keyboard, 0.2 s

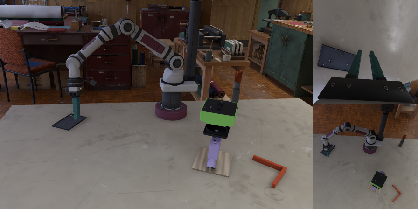R -345 595 1195, 4 97 -24, -1 -24 -97, 25. Camera 674, 1 40 92, 100 -3 0

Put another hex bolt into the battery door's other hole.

> a19 f13 w39 i4 q1 j1
